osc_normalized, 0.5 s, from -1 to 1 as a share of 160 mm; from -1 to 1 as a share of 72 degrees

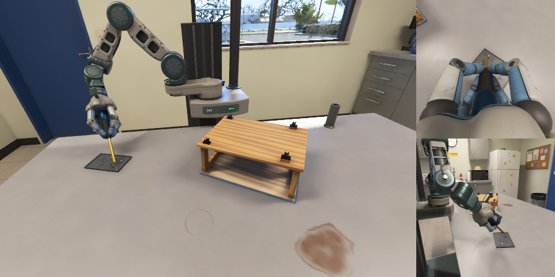R 324 -442 106, 67 21 -71, -28 -82 -50, 20, tips 0 -20 156, 20 0 155, 0 19 155, -19 0 155. Base. Camera 1024 -125 448, -86 10 -51, 14 99 -4

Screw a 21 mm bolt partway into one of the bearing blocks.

[-0.173, -0.046, -0.225, 0.071, -0.234, 0.003, 0.94, 0.000, 0.000, 0.000, 0.000, 0.000, 0.000, 0.006, 0.000, 0.000, 0.000, 0.006, 0.000, 0.000, 0.000, 0.000]
